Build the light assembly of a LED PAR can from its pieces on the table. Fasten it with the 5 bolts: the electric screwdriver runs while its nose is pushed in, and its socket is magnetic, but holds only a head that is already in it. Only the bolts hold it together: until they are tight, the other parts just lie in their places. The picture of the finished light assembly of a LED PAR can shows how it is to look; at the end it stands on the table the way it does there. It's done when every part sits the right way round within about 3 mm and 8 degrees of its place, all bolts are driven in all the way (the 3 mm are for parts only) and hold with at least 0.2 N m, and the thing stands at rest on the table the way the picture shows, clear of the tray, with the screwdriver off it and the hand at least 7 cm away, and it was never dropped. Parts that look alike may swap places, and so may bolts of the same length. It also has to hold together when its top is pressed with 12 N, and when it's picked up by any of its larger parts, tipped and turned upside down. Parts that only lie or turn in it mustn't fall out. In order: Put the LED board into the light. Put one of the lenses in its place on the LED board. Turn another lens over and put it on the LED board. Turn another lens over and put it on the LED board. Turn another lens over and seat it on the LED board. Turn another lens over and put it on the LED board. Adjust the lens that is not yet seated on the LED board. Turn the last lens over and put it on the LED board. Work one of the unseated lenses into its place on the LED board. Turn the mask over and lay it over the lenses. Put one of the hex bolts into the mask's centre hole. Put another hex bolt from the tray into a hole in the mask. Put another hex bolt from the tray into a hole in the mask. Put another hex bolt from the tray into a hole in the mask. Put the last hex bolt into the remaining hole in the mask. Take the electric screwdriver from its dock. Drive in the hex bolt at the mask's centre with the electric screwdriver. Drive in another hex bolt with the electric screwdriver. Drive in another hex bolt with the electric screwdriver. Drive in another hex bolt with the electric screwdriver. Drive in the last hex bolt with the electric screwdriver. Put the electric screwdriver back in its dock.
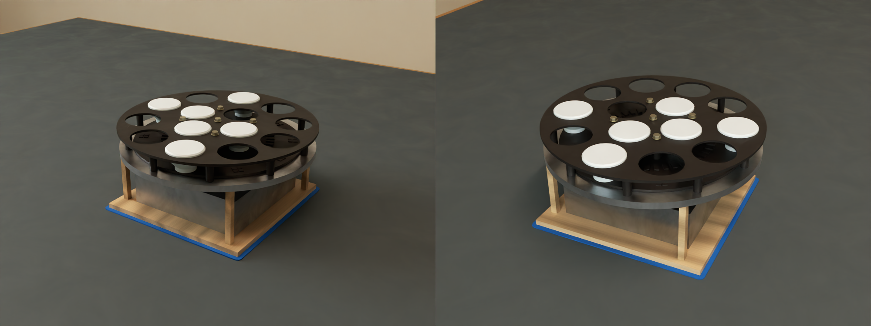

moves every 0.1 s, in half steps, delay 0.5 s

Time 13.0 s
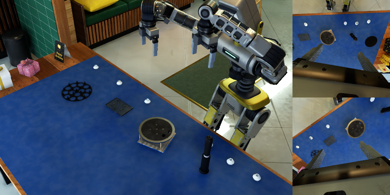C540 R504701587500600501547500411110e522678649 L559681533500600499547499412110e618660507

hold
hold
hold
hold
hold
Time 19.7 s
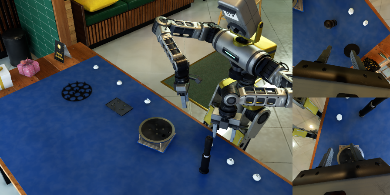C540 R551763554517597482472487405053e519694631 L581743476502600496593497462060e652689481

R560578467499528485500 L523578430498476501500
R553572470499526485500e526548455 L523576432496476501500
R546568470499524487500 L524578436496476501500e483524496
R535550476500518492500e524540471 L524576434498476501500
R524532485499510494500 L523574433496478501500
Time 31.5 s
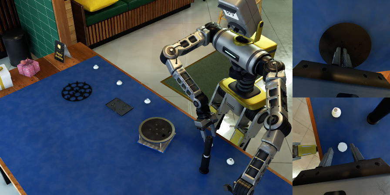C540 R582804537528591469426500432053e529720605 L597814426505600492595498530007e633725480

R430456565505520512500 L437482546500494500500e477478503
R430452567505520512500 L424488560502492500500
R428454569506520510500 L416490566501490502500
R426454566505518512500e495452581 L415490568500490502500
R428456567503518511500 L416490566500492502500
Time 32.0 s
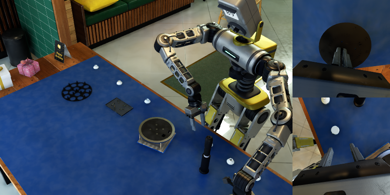C540 R567795551517594470418497443053e521708618 L594803428504600493595498532007e637717479

R430454567503520511500 L416492566501492502500
R428454569503520511500e513468592 L415492568502490500500
R427454564501520513500 L413488567502490500500
R427454564501520513500e517500597 L414488565500492502500
R426450566501518513500 L414490563500492502500
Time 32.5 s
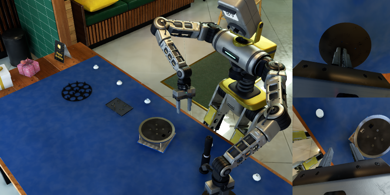C540 R548783568502596472410490458053e517695640 L574799443504600493592499539007e628713480

R427450564499518512500 L415492561500490502500
R427452562499520512500 L419492562501490502500
R427454560499520512500 L428490567501490502500
R427454562499520512500e530528569 L441488572500490500500
R429456561499518512500 L462488581500492500500
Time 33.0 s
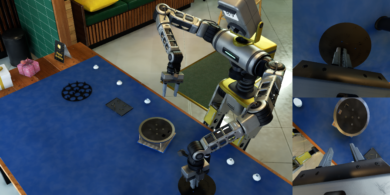C540 R529770586487596474405480475053e520690665 L551797461503600494589500547007e612713486

R435460556498516510500 L482490590501492502500
R451466541498512508500 L497490598501490502500
R468476529499510506500 L508492603502490500500e497464503
R484486517 L511492606502490500500
R492492508 L514494604502490500500
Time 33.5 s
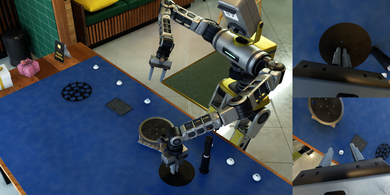C540 R509757603472593477405470493053e528693687 L531794479503600495584501555007e596715498

L514492604502490500500
L511492606502490500500
L509492607500490500500
L511492608500492500500
L513492606502492500500
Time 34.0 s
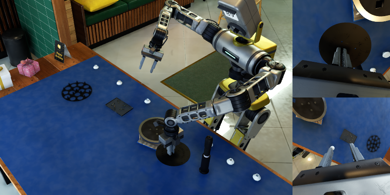C540 R498750613464591478407464503053e534698696 L530792505502600495579501562007e594707499

L515490607502490500500
L516490609502490500500e470482548
L514492611502490500500
L512494604502490500500
L509494591502492500500
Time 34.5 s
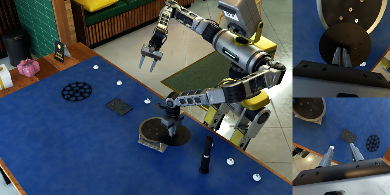C540 R497749614464591478407464503053e534698696 L533790533501600496573502568007e589702505

L508492570502494500500
L505494547500496500500
L502496527
L500498510500498500500
hold
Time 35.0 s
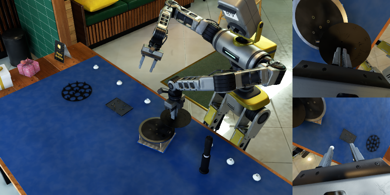C540 R497749614464591478407464503053e534698696 L537788562501600497567501575007e581698518

hold
hold
hold
hold
hold
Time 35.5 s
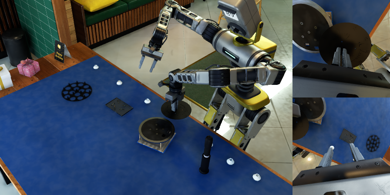C540 R497749614464591478407464503053e534698696 L538786574501600498564501577007e578698525

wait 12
L495500495
L489500487500498500500
L477500476502492500500
L462500462502488500500
L446500450502486500500
L434500443502484500500
L430502440500482500500
L439504440500484500500
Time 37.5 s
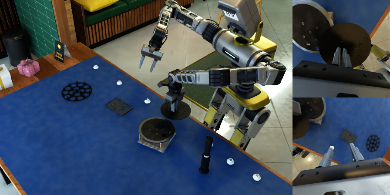C540 R497749614464591478407464503053e534698696 L536786572501600498563501577007e578698525

L449510448500490502500
L459516459500494502500
L470522472500496500500
L480524483
L490524491
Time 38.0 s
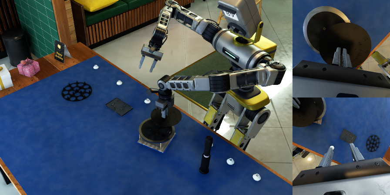C540 R497749614464591478407464503053e534698696 L522787559501600500552500585007e578704523

L497524497
L500520498
L500512498
L500506498
hold
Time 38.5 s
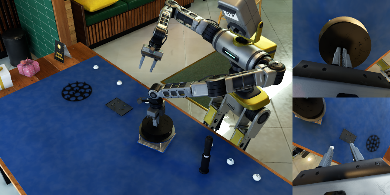C540 R497749614464591478407464503053e534698696 L512791549501600500547499588007e576713527

hold
L500500500
hold
hold
hold
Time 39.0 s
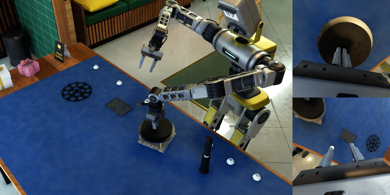C540 R497749614464591478407464503053e534698696 L512796548501600500547500588007e576716528

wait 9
L498500501
L497502503
hold
L500502502
L498504500
L498506501
L498506501
L500506502
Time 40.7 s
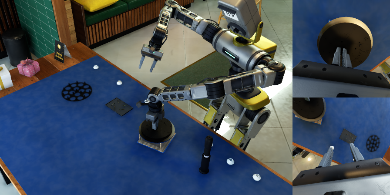C540 R497749614464591478407464503053e534698696 L512796549501600500547500588007e576716528

L500508500
L500508498
L502508499
L502506499
L500506500
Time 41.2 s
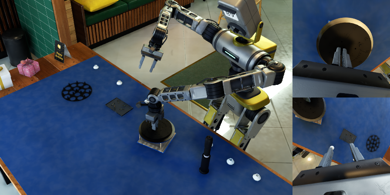C540 R497749614464591478407464503053e534698696 L511797549501600500547500588007e575717529

L498504500
L498504500
L500502500
L502504500
L500504500
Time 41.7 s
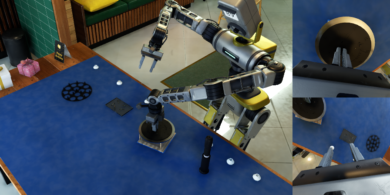C540 R497749614464591478407464503053e534698696 L512799549501600500547500588007e575718529

L500500500500500500500
hold
hold
hold
hold
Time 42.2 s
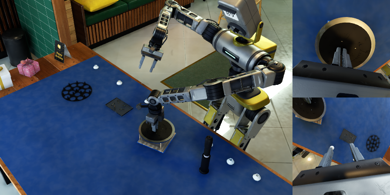C540 R497749614464591478407464503053e534698696 L511800549500600500547500588007e576719530

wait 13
L502498499
hold
hold
hold
L500502500
L500504500
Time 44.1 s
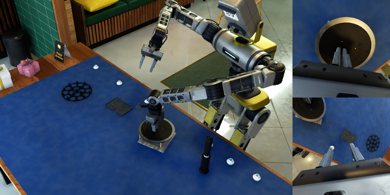C540 R497749614464591478407464503053e534698696 L511800549500600500547500588007e576719530

L500504500
L500504500
hold
L500500500
hold
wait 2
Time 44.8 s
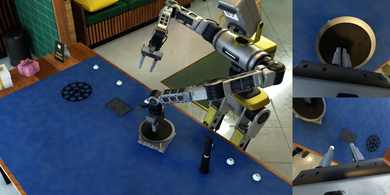C540 R497749614464591478407464503053e534698696 L511800548500600500547500588007e576719529

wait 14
L500498500
L500496502
hold
hold
L500502500
L500504500
L500504500
L500504500
hold
L500500500
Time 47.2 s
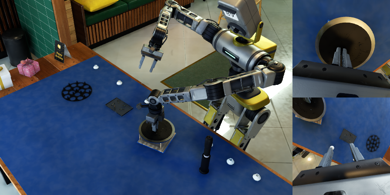C540 R497749614464591478407464503053e534698696 L511799549500600500547500588007e576718529

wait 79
L500500500500500500514
hold
hold
hold
R503502497 L500498500
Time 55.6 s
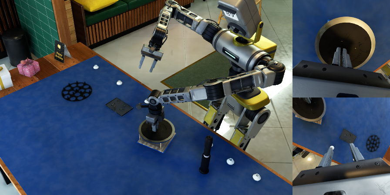C540 R497749614464591478407464503053e534698696 L511800549500600500547500588007e576719529

R511508490499500498500 L500492500
R524518479 L500482500
R540528464497500495500 L500470500
R556536450496500493500 L503462495
R566544440496498493500 L510456486
R572546435494498492500e466484438 L518456469
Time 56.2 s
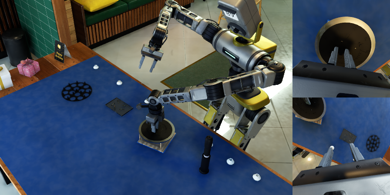C540 R498749613464591478407464503053e534698696 L511800549500600500547500588021e576719529

R572546435494498490500 L523458450498500501500
R569544437494500490500 L529462433
R568544434494500490500 L534466420500500502500
R568546434494498490500 L538466411500500502500
R567550436494498490500e473516407 L539464407497500503500
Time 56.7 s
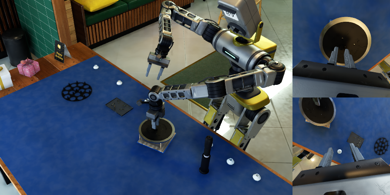C540 R509757603469592476405468503053e528696688 L512792547500600500547500588021e577713525

R567552436494500492500 L541462409
R567552436494500492500 L543462410498500501500
R569548437494498490500 L543462408498500501500
R569544437494498490500e499538411 L539462407499500504500
R572542435494498490500 L538464411499500504500
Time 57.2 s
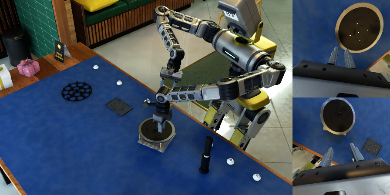C540 R528770585476593471403477504053e519696666 L520781529498600499547502588021e586703509

R572542433494498490500 L542464413e557482469
R574542434494500490500 L544466414498500501500
R575546438494500492500e526554418 L546474412497500503500
R575548438494500492500 L552486416497500503500
R573548438494498490500 L561504426
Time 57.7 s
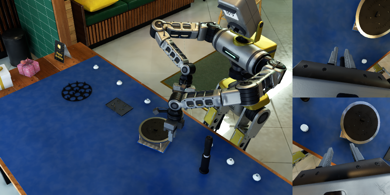C540 R546783568484593466401485504053e515704641 L531771505495600497547505588021e602696494

R569544437494498490500e540552436 L569522439498500501500
R564540440494498492500 L573536448497500503500
R555532452495498495500 L577544453
R537520468497500495500 L581550456500500502500
R521510482 L581550456500500502500e578536486
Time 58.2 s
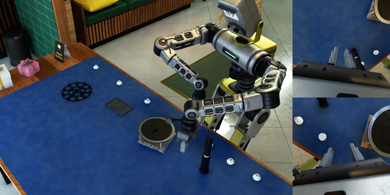C540 R566795551492592462400493504053e521718618 L544764481492600495547508588021e618693486

R508504494 L572546458500500502500
L556534466498500501500
L538522478498500501500
L524514487
R500500500
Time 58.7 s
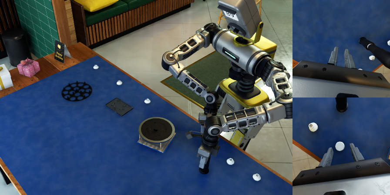C540 R581805537498591458400500503053e531730605 L564773467490599494547511588021e638699479

hold
hold
hold
hold
hold
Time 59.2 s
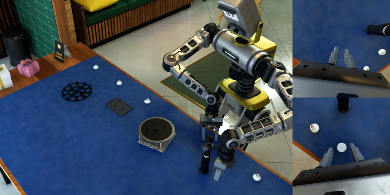C540 R582805536499591458400500503053e532731604 L577781460488599492547512588021e650704478

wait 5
R500504500
R499508498
R499516496
R501524496
R502530499500500500492
R500532498e509514496
R500528498
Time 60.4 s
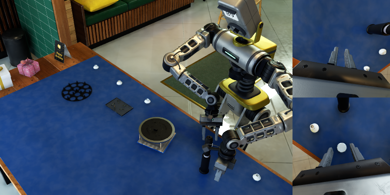C540 R582806536499591458400500503053e532731604 L577782459488599492547512588021e650704478

R502522500
R500516500
R498510500
hold
R500502500
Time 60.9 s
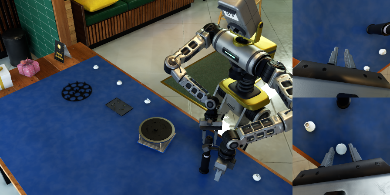C540 R582813535499591458400500503045e534735604 L577782459488599492547512588021e650704478

R500500500500500500489
R500500500
hold
hold
hold
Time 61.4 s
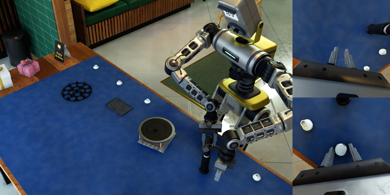C540 R582816535499591458400500503045e535737604 L577782459488599492547512588021e650704478

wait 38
L503500503500498500500
R502494500 L510504509502494500500
R502486500 L520510517502486500533
R501476502 L533520533504472499500
R500466502 L546528548506462499500
R491456502500502500500 L558532557509452498500e554528507
R483452504500506500500e482466506 L565534563509446498500
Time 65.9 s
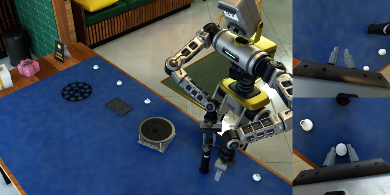C540 R582816535499591458400500503036e535737604 L578782460488599492546512588021e651704478

R462448511502512500500 L563536569507444498500
R444442519502516500500 L558536574507446496500
R426442523502522499500 L549538578507446496500
R418440523502524499500 L538536581507444496500
R416442525502526500500 L529538585507444496500
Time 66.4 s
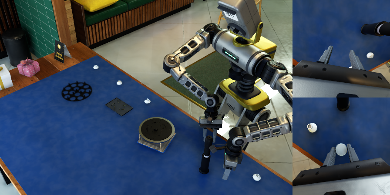C540 R581807536498591458400500504036e532733604 L589788471491599494515507599054e660708479

R417448527502526500500e471456551 L522540586505446495500e483518496
R414460530502528500500 L518540579505450497500
R407470533500530500500 L513534565503456497500
R403486536500534500500 L507522545503470497500
R401502533500534502500 L504512528502482499500
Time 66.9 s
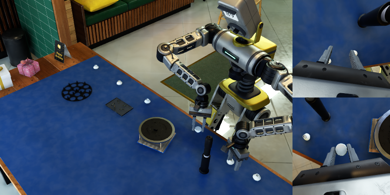C540 R564791541491591460403500522036e524722614 L602798492496600497465501594054e669712481

R406510530500532502500e491498545 L501506513
R413512528498528501500 L501502504500496500500e498500500
R428518524498520501500 L500500500
R446526518500512502500
R465526510500506502500e499506512
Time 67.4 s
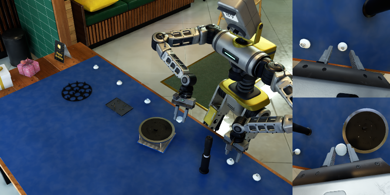C540 R539783550480591464413500549036e517714629 L606806509500600499434500575054e662716480

R479532509
R489532503
R493532502
R498526500
R498520501
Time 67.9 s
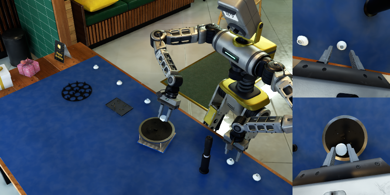C540 R520788556473591468423500564036e515716639 L606807510500600499431500573054e661716479

R500514500
R500510500
hold
hold
hold
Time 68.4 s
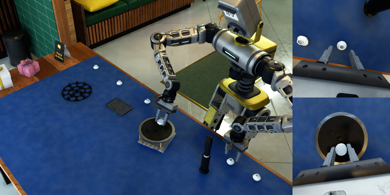C540 R518796557472591468424500565036e516720640 L606807510500600499432500573054e661716479

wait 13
R500500498
R499500496
R499500494
R497500495
hold
R499500498
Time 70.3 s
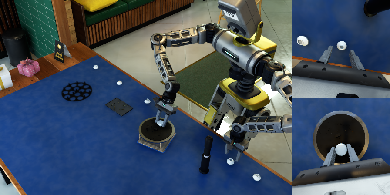C540 R518798557472591468424500565036e516721640 L606807510500600499431500573054e661716479

hold
hold
hold
hold
hold
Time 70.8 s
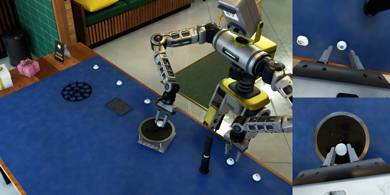C540 R517798556472591468424500565036e516722639 L606807510500600499432500573054e661716479

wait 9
R502500500
hold
R503500503
hold
R502502500
R500504500
hold
R500502500
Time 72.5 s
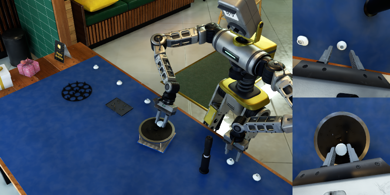C540 R518798556472591468424500565036e516722639 L606807510500600499432500573054e661716479

R500502500
hold
R500504500
hold
R500500500
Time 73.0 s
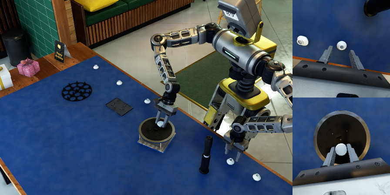C540 R518798556472591468424500565036e516722639 L606807510500600499432500573054e661716479

hold
hold
hold
hold
hold
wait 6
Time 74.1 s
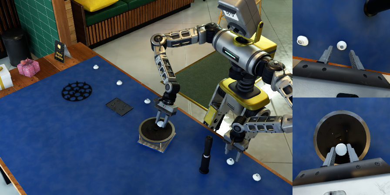C540 R518799556472591468424500565036e516722639 L606807510500600499431500573054e661716479

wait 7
R498500500
hold
R498502500
R500502502
hold
hold
R500500498
hold
R499498498
hold
R498498500
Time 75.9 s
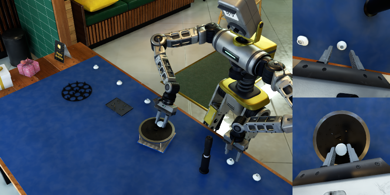C540 R518799556472591468424500565036e516722639 L606807510500600499432500573054e661716479

R498500500500500500508
hold
R500500500
hold
hold
hold
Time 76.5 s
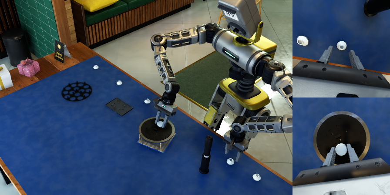C540 R518799556472591468424500565036e516722639 L606807510500600499432500573054e661716479

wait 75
R500498500 L500502500
R500492500 L500506498
R500484500 L502514499
R500474500 L502524500e496516501
R500466500498498500500 L500532500500500500492
R500456498497494497500 L500534498
R504450499493488494510 L499530498
R512442501488478491500 L498524500
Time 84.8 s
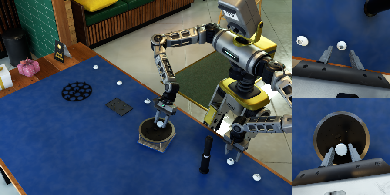C540 R517798556472591468424500565044e516722639 L606807510500600499432500573054e661716479

R516438502481470487500 L500516500
R520434503475462486500 L500508500
R522432503469458484500 L500504498500500500487
R522430501466458488500
R522428501464460489500 L500502500
